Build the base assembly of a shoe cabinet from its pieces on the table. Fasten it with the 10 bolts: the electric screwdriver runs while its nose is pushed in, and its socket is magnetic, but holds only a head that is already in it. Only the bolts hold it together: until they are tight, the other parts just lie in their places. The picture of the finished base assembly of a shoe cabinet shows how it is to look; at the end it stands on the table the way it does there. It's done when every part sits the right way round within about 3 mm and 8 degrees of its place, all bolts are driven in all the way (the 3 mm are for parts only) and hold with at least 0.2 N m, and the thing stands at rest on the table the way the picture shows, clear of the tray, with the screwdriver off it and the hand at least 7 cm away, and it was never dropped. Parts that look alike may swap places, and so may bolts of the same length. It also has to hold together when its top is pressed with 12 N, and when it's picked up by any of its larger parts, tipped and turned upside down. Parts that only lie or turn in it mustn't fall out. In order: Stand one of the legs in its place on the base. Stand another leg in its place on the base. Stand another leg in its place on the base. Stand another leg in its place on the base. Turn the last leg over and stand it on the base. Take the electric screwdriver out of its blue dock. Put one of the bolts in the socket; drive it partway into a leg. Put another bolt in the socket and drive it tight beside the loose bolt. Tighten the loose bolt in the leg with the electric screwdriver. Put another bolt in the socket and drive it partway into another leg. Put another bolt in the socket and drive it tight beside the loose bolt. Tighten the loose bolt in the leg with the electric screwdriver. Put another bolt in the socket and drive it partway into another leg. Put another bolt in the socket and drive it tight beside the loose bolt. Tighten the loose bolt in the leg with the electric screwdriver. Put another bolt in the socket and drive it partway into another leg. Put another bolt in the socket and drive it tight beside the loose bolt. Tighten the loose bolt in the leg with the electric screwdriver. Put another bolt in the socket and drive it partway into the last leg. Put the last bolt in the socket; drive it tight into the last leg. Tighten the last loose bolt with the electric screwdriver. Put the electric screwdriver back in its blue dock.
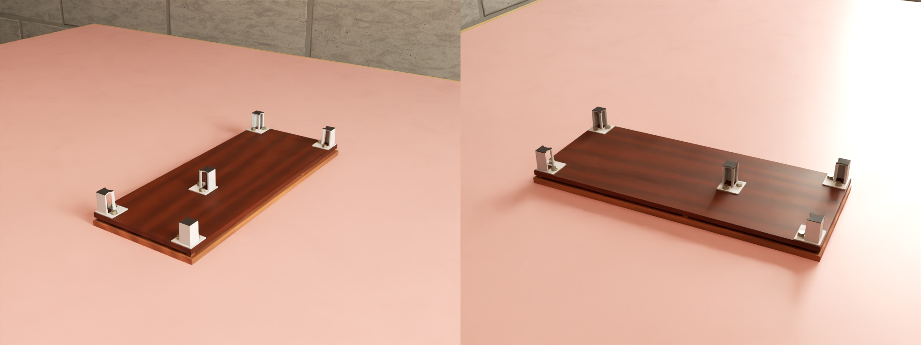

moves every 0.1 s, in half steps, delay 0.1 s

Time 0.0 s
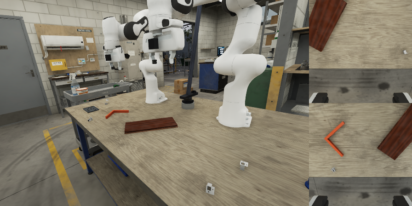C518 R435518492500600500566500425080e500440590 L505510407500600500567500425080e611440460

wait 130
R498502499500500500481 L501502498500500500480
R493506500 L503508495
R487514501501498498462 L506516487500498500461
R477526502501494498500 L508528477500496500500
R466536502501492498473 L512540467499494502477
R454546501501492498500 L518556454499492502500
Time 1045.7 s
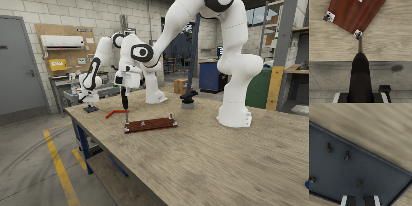C518 R349599562500600499407501537012e432467562 L454548441479596483566500424028e570448448

hold
R500500500
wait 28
R500504500
R503506499500504500500
R503506499
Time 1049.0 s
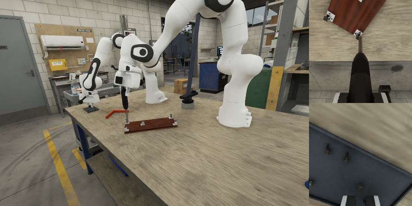C518 R349600562500600499407500537012e431468561 L454548441479596483566500424028e570448448

hold
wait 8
R500502500
hold
hold
R500502500
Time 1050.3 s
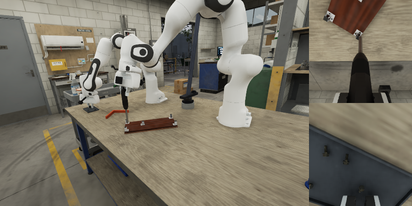C518 R349601562500600499408500539012e431469561 L454548441479596483566500424028e570448448

hold
R500504500
hold
R500504500
hold
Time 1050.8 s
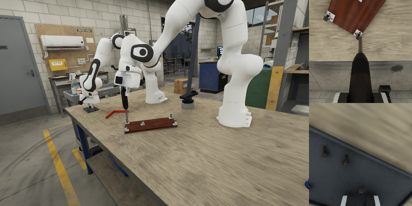C518 R349602562500600499408500539012e430469561 L454548441479596483566500424028e570448448

R502504501
hold
hold
R499502497
hold
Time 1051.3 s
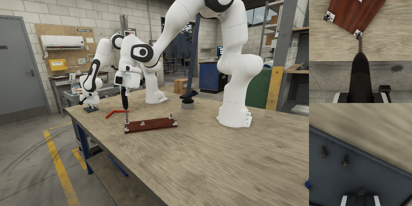C518 R349603562500600499408500539012e430469561 L454548441479596483566500424028e570448448

hold
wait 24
R500502500
hold
hold
hold
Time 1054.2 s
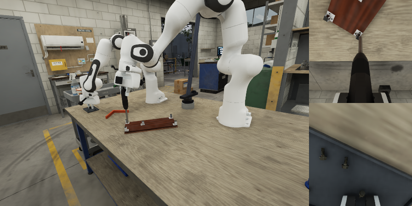C518 R349603562500600499408500539012e430470561 L454548441479596483566500424028e570448448

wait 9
R500500500500500500495
hold
hold
hold
hold
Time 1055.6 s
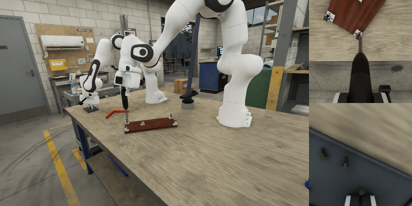C518 R349603562500600499408500539004e430470561 L454548441479596483566500424028e570448448

hold
hold
hold
hold
hold
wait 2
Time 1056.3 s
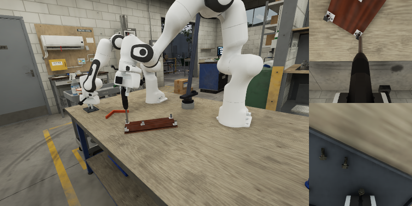C518 R349603562500600499408500539004e430470561 L454548441479596483566500424028e570448448

hold
hold
hold
hold
hold
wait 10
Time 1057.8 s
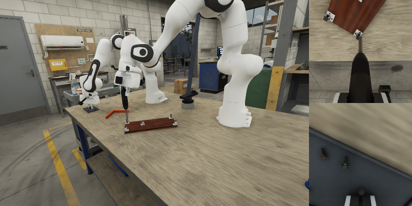C518 R349603562500600499408500539004e430470561 L454548441479596483566500424028e570448448

hold
hold
hold
hold
hold
R500502500
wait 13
R500500500500500500495
hold
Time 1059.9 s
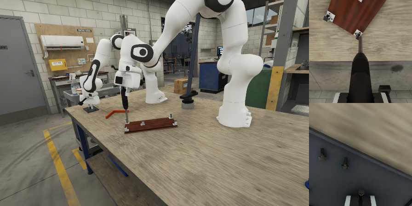C518 R349603562500600499408500539004e430470561 L454548441479596483566500424028e570448448

hold
hold
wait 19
R500492500
R501482498
R507472493499498502500 L499498497
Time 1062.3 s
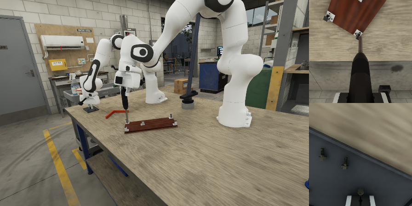C518 R349603562500600499408500539002e430470561 L454548441479596483566500424028e570448448

R519468486496494502500
R535466472490490505500
R552468460485484505500 L499498502
R570476447480480506500
R582484439475476505500
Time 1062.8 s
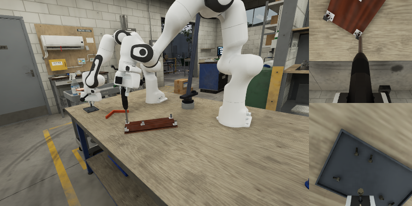C518 R358594555496599491405499530002e439459566 L454548441479596483566500425028e570448448

R590490432473476504500
R591490430472474503500
R591492430470474502500
R588492431471474500500
R588492426472474499500
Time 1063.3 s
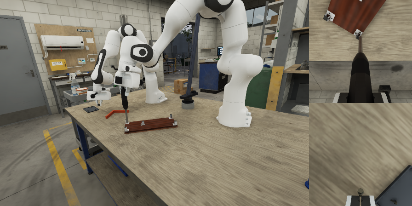C518 R379592539496595468401499510002e445453571 L454548441479596483566500424028e570448448

R591492426472474496500
R591492426470474495500
R589490429470472495500
R591488430470472495500
R592488431471474493500
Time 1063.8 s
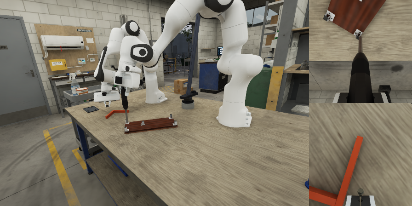C518 R405589519508583444401499484002e452449572 L454548441479596483566500424028e570448448

R592488431470474490500 L506494506500504500500
R591488433472472489500 L514486516500510500500
R592486431472472489500 L525472528500520500500
R593484429473474487500 L535462537500528500500
R592484431474474485500 L547452549501536498500
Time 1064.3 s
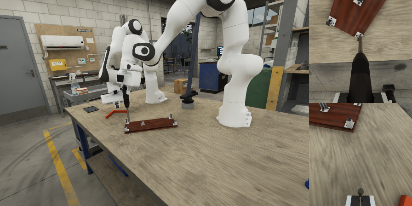C518 R430586502529566431408499461002e454449569 L458545445478596485557500418028e577445450

R592484431474474485500 L556446560499542497500
R591484433474474485500 L560440565499546497500
R591484433475474484500 L559442564501544498500
R591484433476474482500 L551454554501538498500
R591484433479474481500e462532473 L542472546499530497500
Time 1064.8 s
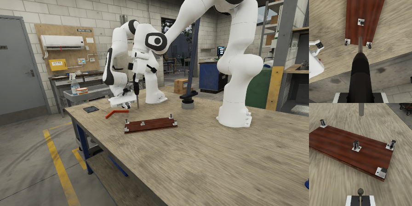C518 R453582485553545428420500440002e450453563 L472531460474596494522500402028e597440457

R586488434482478484500 L527490532499520497500
R578492439485482486500 L516504520501512498500
R564496449489488488500 L506510509501506498500
R549496458493494493500 L503510502
R531498470 L502506501
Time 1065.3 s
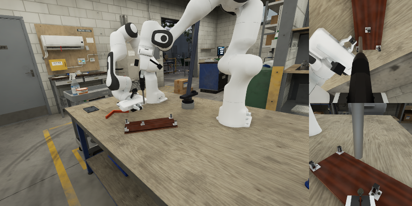C518 R474580470569528433431500428002e443460555 L477530467475597498508500400028e600440458

R520502480
R510504492
hold
hold
R498500499500498500500
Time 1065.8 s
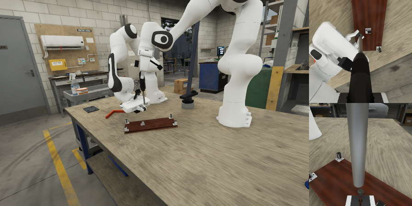C518 R478580466569527433431500428002e443461554 L477531467475597498508500400028e600440458

hold
hold
hold
hold
hold
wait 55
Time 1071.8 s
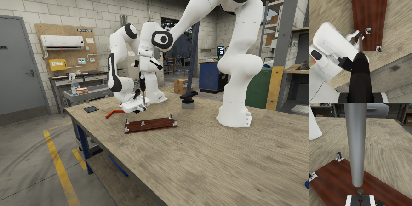C518 R477580466570527434431500427002e443461554 L477531467475597498508500400028e600440458

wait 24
L500500500
L499508497
L499520497
L499522497
R500498500 L499510497
hold
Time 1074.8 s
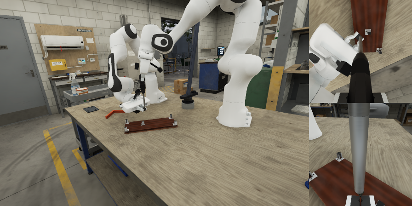C518 R477580466570527434431500427002e443461554 L477534466475597498508500400028e598440457

L500498500
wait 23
L498500499501500498500
hold
L498502499
L497502501
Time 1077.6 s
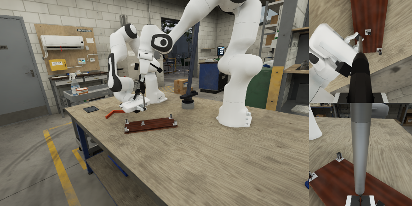C518 R477580466570527434431500427002e443461554 L477535466476597498508500400028e597440457

hold
L500502500
hold
hold
L500502500
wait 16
L500500500500512500500
L500500500500526500500
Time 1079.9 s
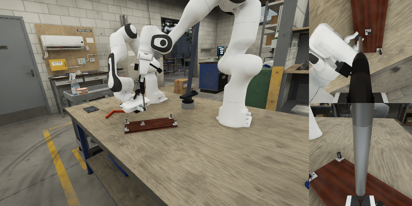C518 R477580466570528434431500427002e443461554 L477535466476597498507500400028e597440457

L500500500500538500500
L500500500500544500500
L500500500500550500500
L498500499500554500500
L500498500499556502500
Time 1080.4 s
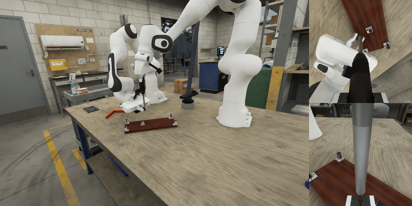C518 R477580466570527434431500427002e443461554 L477535466477597508468500405028e596440456

L500500500499556502500
L498500499499556502500
R502500501 L498500499500556500500
L498498499501556503500
L498496499501554503500
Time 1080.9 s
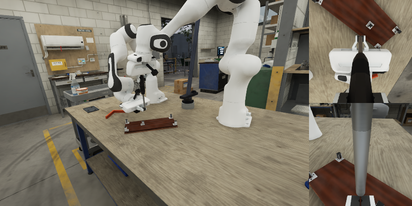C518 R477580466570527434431500427001e443461554 L477535466485597519425501434028e594440455

L498496499
L498496499498500503500
L498496499498472503500
L498496499499454502500
L498496499499444502500
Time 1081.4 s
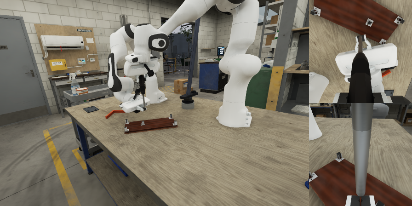C518 R477580466570527434431500427002e443461554 L477535466486597520421501439028e594440455

L498496499496442502500
L498496499497442501500
L499498497499442502500
L500496500499442502500
L500496500497442501500
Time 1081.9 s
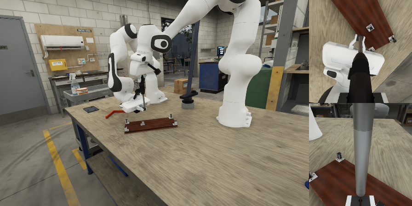C518 R477580466570527434431500427001e443461554 L477535466478597510464501407028e596440456

L500496500497444501500
L500498500499450502500
L500498500499468502500
L500498500499488502500
L500496500
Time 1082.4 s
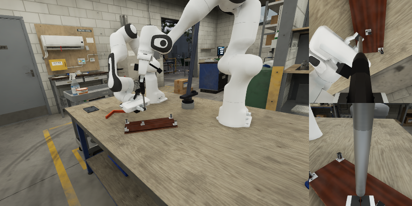C518 R477580466570527434431500427001e443461554 L477535466476597499504500400028e597440457

hold
hold
hold
hold
hold
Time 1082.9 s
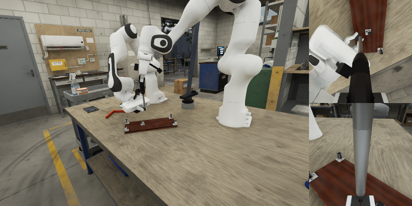C518 R477580466570527434431500427002e443461554 L477535466476597499504500400028e597440457

hold
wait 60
R500500500500500500514
R500502500500500500512 L499496502
hold
hold
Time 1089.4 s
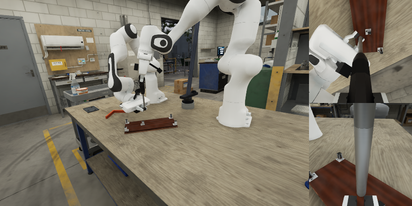C518 R477580466570527434431500427016e443461554 L476535466475597499504500400028e597440457

hold
R496500502 L500494500
R493500507500502500500 L498488499
R483504511502506501500 L492480497500508500500
R477508514504512505500 L482480495500518500500
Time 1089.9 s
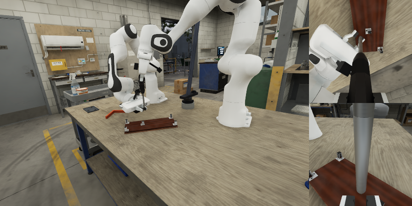C518 R476580467569527433431500428014e443461554 L476533466475597499504500400028e597440457

R469512511509522508500 L466480494500530500500
R466516509512532510500 L451482492500540500500
R461522501518542512500 L439486491502550501500
R459526497523548512500 L427494491501558503500
R466530494523548512500 L424504492501562503500
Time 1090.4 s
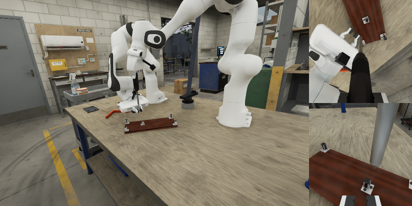C518 R468584469550538422416500446014e446458556 L466529464476597506474500404028e590441455

R472534496521544509500 L428510494501560503500
R482536495517534506500 L439522494501550503500
R485538497514524504500 L452540497501540503500
R491534496508514503500 L469556499502526501500
R494528498 L483566501502514501500e460522500
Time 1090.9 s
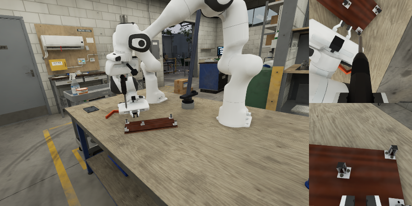C518 R462593468519554418403500478014e448460550 L449534463481597517431499428028e571447451

R498518499 L493564500499506502500
R500512500 L499558502
R500508500 L502540501
R500506500 L502524501
R500506500 L500510500
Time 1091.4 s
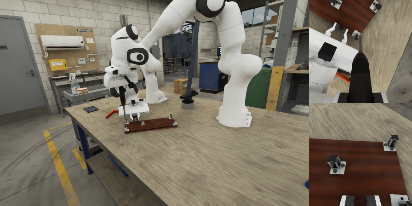C518 R461598468516556418402500480014e445464547 L447550463482597518426499433028e563452450

R500506500
hold
R500504500
hold
R500506500
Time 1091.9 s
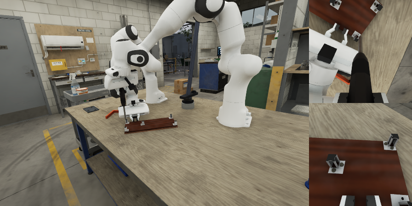C518 R461598467516555418402500480014e445464547 L447551463482597518426499433028e563452450

hold
hold
hold
hold
hold
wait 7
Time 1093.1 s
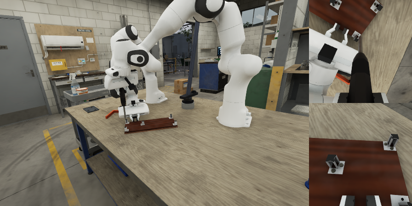C518 R461598467516555418402500480014e445464547 L447551463482597518426499433028e563452450

hold
hold
hold
hold
hold
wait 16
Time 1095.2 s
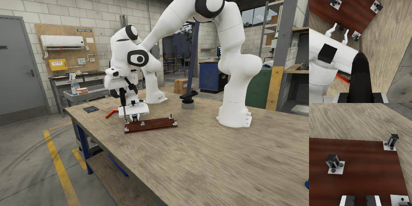C518 R461598467516555418402500480014e445464547 L447551463482597518426499433028e563452450

hold
hold
hold
hold
hold
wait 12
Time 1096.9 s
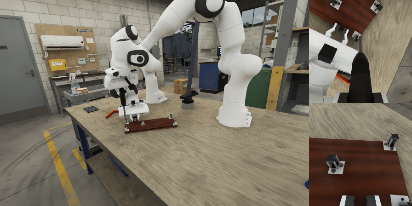C518 R461598467516555418402500480014e445464547 L447551463482597518426499433028e563452450

hold
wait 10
L502506501
L501520506503500499500
L502536508504500498500
L498530506
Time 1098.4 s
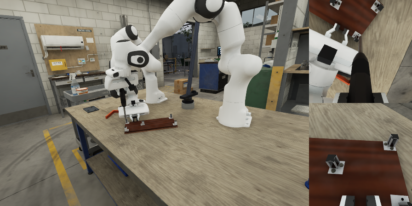C518 R461598467516555418402500480014e445464547 L447554464482597519426500433028e561453450

L499512502
L499498502
hold
hold
hold
hold
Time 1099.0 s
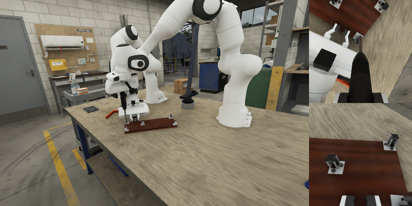C518 R461598467516555418402500480014e445464547 L447557464483597520426501433028e560454450

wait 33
L500500500
L500502500
L500504500
L500506500
L500508500
L500506500
L500502500
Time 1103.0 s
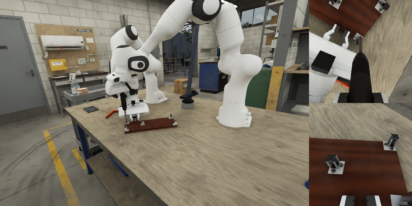C518 R461598467516555418402500480014e445464547 L447559464483597520426501433028e559455450

L500502500
hold
hold
hold
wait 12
Le499502473
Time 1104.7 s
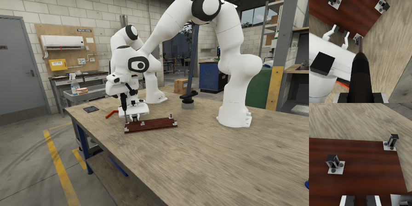C518 R461598467516555418402500480014e445464547 L447559464483597520426500433028e559455450

hold
hold
L500500500
hold
hold
